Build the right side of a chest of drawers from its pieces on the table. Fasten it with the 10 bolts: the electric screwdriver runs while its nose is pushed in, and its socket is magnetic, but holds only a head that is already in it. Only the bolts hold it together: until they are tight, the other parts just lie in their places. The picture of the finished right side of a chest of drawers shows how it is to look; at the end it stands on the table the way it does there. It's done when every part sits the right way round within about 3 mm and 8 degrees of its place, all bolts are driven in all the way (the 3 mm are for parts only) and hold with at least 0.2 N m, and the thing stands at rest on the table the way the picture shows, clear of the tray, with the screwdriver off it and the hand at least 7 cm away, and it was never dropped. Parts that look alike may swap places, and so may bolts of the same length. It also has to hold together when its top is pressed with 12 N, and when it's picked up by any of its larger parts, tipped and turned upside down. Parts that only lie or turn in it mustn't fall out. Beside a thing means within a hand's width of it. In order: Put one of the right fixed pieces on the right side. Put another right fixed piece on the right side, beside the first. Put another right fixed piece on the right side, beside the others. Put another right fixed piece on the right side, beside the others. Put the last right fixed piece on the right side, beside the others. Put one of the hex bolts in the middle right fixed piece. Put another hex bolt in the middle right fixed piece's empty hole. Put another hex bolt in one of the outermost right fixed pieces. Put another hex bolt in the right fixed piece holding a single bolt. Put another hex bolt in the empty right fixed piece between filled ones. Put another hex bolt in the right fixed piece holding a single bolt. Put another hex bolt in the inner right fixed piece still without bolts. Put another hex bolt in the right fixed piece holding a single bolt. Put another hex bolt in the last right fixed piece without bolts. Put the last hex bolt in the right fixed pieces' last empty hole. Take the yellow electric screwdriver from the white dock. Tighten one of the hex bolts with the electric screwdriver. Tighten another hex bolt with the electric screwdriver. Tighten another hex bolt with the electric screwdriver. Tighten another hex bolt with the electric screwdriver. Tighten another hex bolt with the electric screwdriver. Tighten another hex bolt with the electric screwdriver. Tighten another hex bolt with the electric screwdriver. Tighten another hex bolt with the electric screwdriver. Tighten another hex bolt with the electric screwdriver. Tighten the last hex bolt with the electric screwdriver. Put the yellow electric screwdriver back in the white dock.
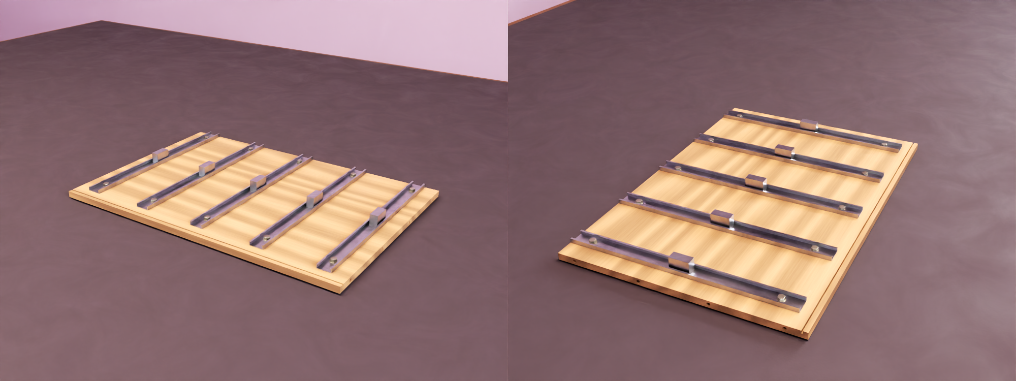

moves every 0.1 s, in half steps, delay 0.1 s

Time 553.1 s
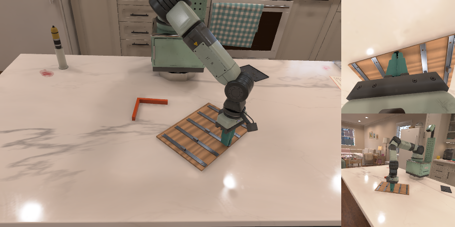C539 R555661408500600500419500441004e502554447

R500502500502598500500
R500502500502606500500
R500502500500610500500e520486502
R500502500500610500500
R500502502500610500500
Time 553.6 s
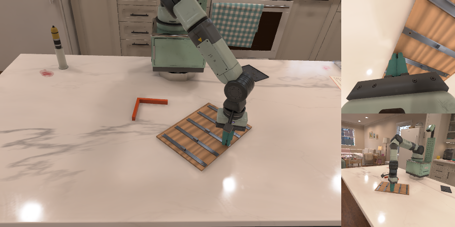C539 R555661408501600500404501528004e507550448

R500502502500608500500
R500502502500608500500
R500502502502606500500
R498502502502608500500
R498502502500608500500
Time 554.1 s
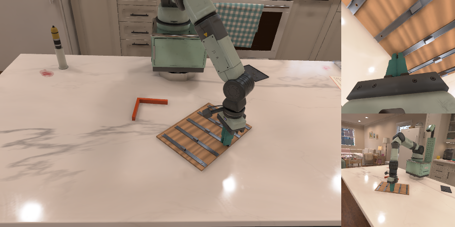C539 R555661408501600499474501597004e514544450

R497502504500608502500
R499502504502606502500
R499504504502608500500
R499504504502608500500e527494508
R499502504502610500500
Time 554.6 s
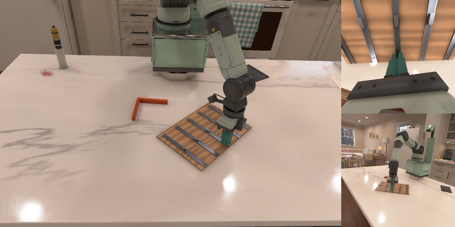C539 R555661408500600499568501573004e524540452

R499502504502606500500
R499502504502608500500
R500504502502606500500
R502504502500610500500
R502502502500610500500
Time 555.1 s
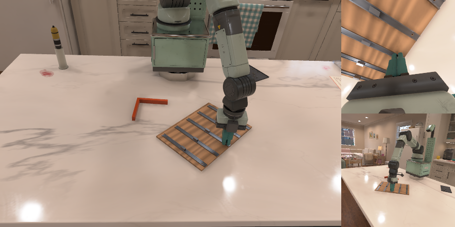C539 R555661408500600500598500481004e532539455

R499502504502608500500
R500502502502606500500
R500504502502608500500
R502504502500606500500
R500506502500606500500
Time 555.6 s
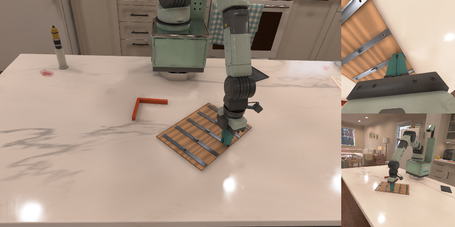C539 R555661408500600500533500406004e542539459

R500506502502608500500
R502504502502608500500
R502504502500606502500e530512512
R502504502500608500500
R502504500500610500500
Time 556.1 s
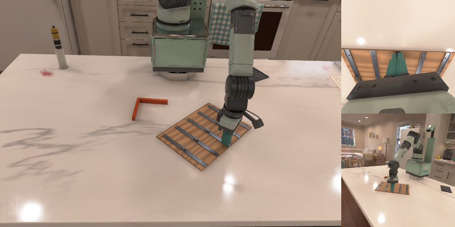C539 R555661408500600499439500421004e551541463

R502504500502606500500
R502504500500584500500
R502504500500542500500
hold
hold
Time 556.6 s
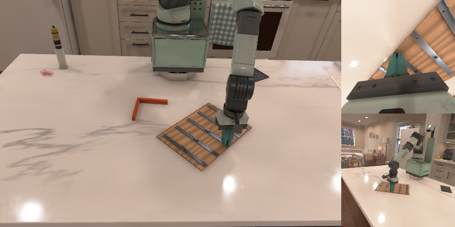C539 R555661408500600500401500489004e557544466

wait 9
R502502500
R502500500
R502498500
hold
R500496500
R500494500
hold
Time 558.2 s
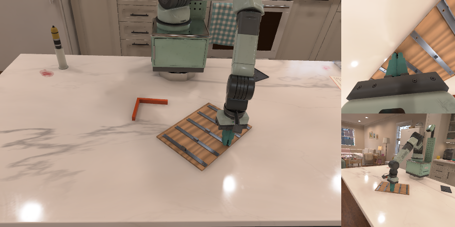C539 R555661408500600500401500489004e557544466

hold
hold
hold
hold
hold
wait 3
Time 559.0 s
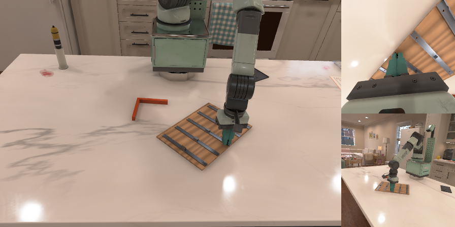C539 R555660408500600500401500488004e557544466

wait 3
R500500500500500500508
hold
R500500500
R500502502
R498502502500500500514
R498500502500500500507
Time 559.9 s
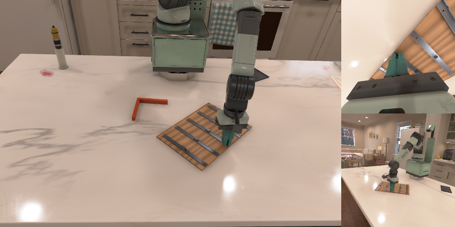C539 R555661408500600500401500488012e557544466

R500500500500500500497
hold
hold
R500500500500500500497
hold
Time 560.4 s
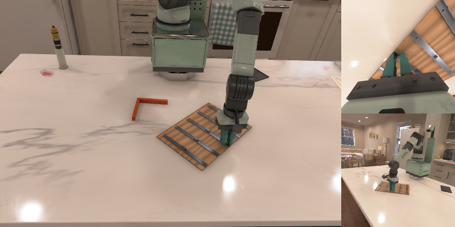C539 R555661408500600500401500488016e557544466

hold
hold
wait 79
Re505504503
Re522514513
Re537524520
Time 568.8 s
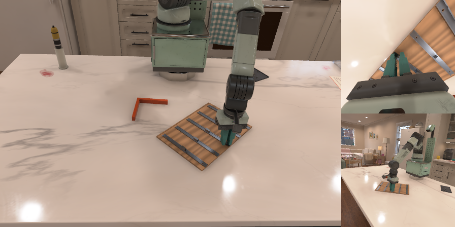C539 R555661408500600500401500489013e558544466

Re540530523
Re540534525
R500500500e538538524
Re536540524
R500496500e523524517
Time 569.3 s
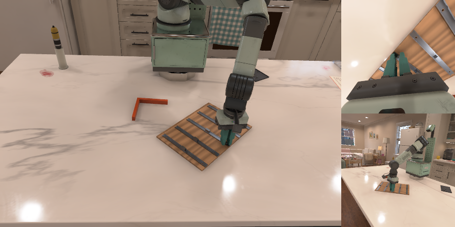C539 R555661408500600500401500488013e568552472

R502490502
R504482509500494500500
R512476521500484500500
R521472539498470500500
R527472557498458500500
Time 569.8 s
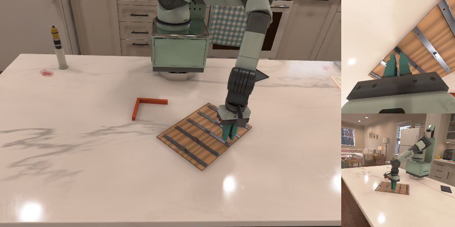C539 R557656411500600499402500480013e572552476

R540474574498446500500
R546480583498440502500
R545484587496436501500
R541484588494434501500
R535484587493436503500
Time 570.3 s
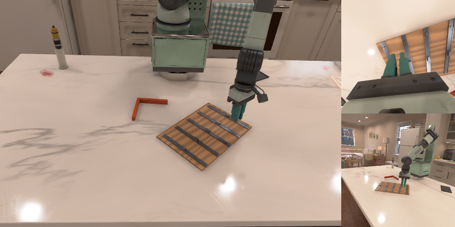C539 R568650432501600496426498433013e578536491

R535486589491434502500
R536488591489434504500
R536492593489436506500
R536494593487436505500
R536494591485436505500
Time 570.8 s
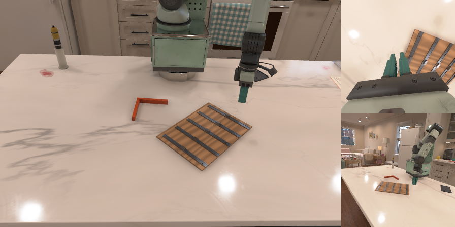C539 R578647457502599487478487403013e577520506

R530496580486444507500
R525498568486452509500
R522498560486456507500
R529498569484448509500
R536500583479440512500
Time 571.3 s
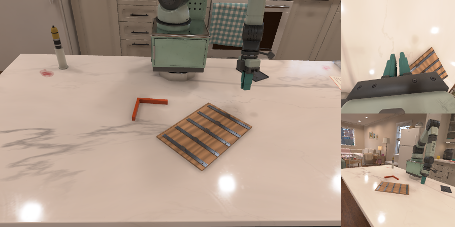C539 R586646477505597474528474407013e568510504

R538502594474438515500
R535502595472438519500
R535504599471438523500
R531506596471442523500
R533510597468442526500
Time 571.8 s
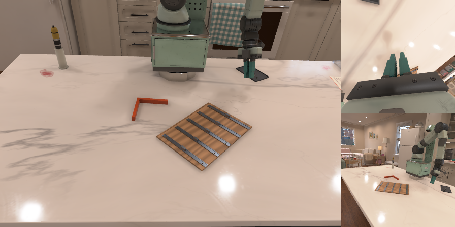C539 R596647502509589455578466448013e578513527

R532514594466446528500
R529518596463448529500
R528520594463450531500
R525522589465456532500e518566571
R519520577468464528500e523566537
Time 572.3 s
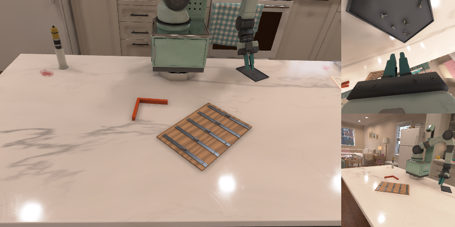C539 R604651528514573434599483502013e585526557

R513518554475474521500e522556513
R510514533485484515500
R507508516
R503504505498498502500
hold
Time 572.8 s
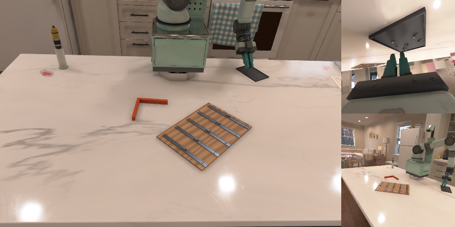C539 R607655539515564425598500520013e589538564

R500500500
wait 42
R500502500
R500506498
R503510496
R503512496
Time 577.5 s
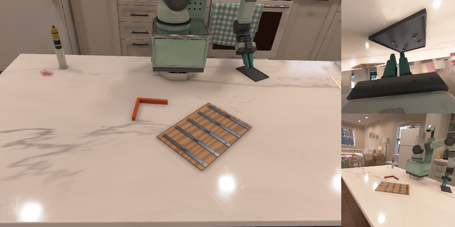C539 R607655539515564425598500520013e589539564

R501514496
R499516494
R499516496
R500512498
R500508500
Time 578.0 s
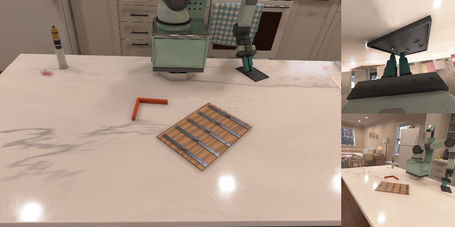C539 R607659538515564425598500520013e590542564

hold
R500502500
hold
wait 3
R500500500500500500495
hold
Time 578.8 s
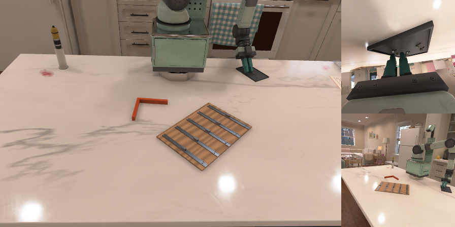C539 R607660537515564425598500520013e591543564

hold
hold
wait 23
R500498500502500498500
R500496498505502497500
R500494498509506494500
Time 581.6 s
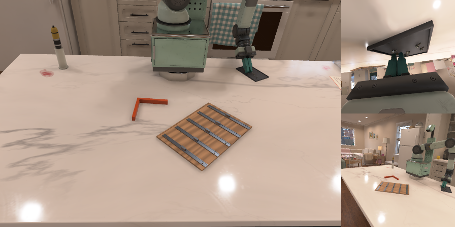C539 R607660537516564425598499520007e590543564

R496492501519510488500
R494490501527516479500
R492490498536522475500
R490494500546528473500
R487498501553532472500
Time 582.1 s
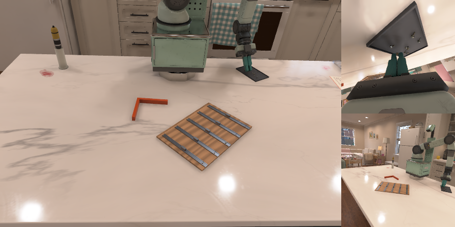C539 R606658537518576437598482506007e589534557

R487500501555536473500
R487500501556540475500
R489502502555542481500
R491504502559542484500
R491504504558542487500
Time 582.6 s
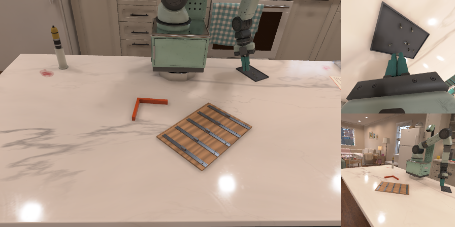C539 R603658538523592470587466465007e586524533

R489502506557542491500
R491502504554540495500
R495506503547534498500
R496508499539528500500
R498510500526518501500
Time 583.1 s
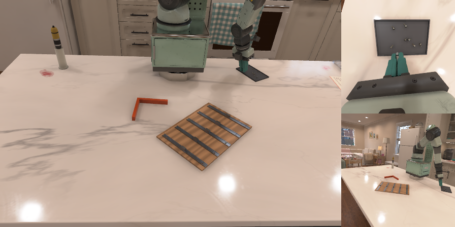C539 R601659539528595512561492421007e577532492

R500512500516510501500
R500510500510506500500
hold
R500502498
R500502500500500500500
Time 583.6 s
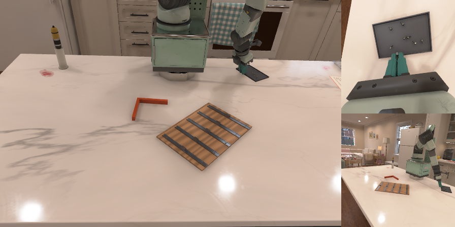C539 R600661539530593523552505415007e571540480

hold
hold
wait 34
R502500500
R502502500
R500504502
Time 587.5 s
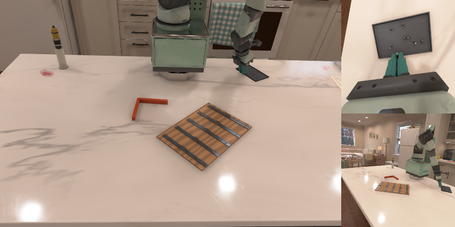C539 R600661539530593523552505415007e571540480

R498506502
hold
R500504500
hold
hold
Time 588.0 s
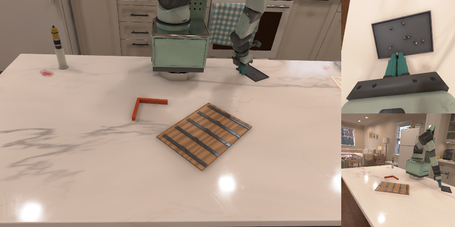C539 R600662539530593523552504415007e572541480

R500502500500500500506
hold
hold
hold
hold
hold
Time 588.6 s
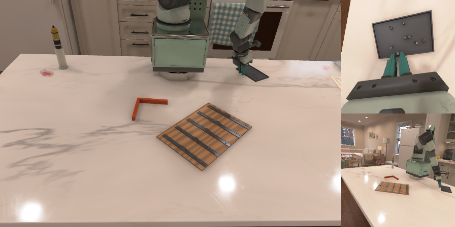C539 R600662539530593524553505415012e572541480

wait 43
R502502498497496504500
R502500498495490505500
R504500499492484509500
R506500499492480511500
R506498501490476510500
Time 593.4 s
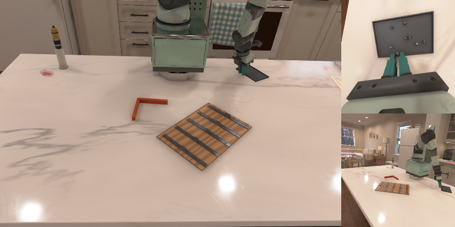C539 R600662539524594522558504419012e575536486

R507498504488474510500
R507498506486474509500
R505496505486472509500
R504498503486472509500
R504498503484472509500
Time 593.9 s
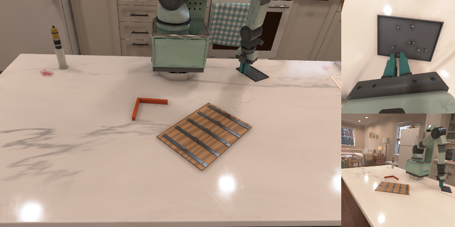C539 R601662540510598515575503434013e583525513

R505498505484474507500
R505498503485478505500
R504498503487480505500
R504498503489482504500
R502498502493488503500
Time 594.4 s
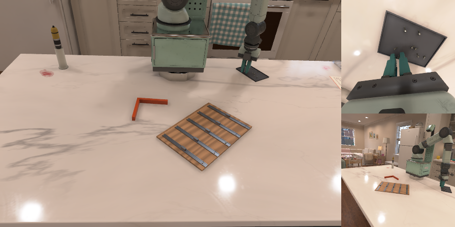C539 R602661541501600503588500453013e585523541

hold
R500500500498500500500
hold
hold
hold
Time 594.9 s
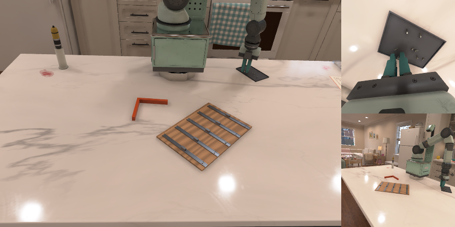C539 R603661541500600500590500457013e585523547

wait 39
R498500498
R497500495
hold
hold
hold
hold
hold
hold
hold
hold
R500500500500500500487
hold
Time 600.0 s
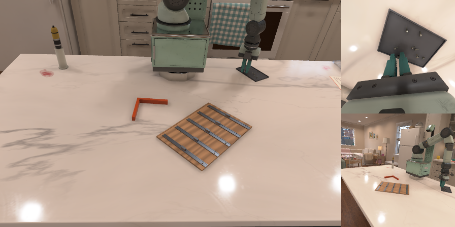C539 R602661540500600500590500457013e585523546

hold
hold
hold
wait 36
R500496500
R500492498500498500500
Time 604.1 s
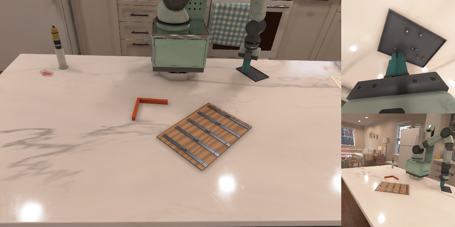C539 R602661540500600500590500457004e585523546

R499484494500490500500
R499478487500480500500
R498476479500464500500
R496476471500450500500
R494478462500440502500
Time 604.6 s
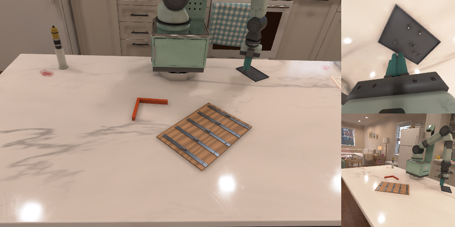C539 R602656537501600500597499477004e583519544

R496482458500434502500
R495486456500430500500
R493488456500430500500
R491490455500428500500
R489492457500430500500
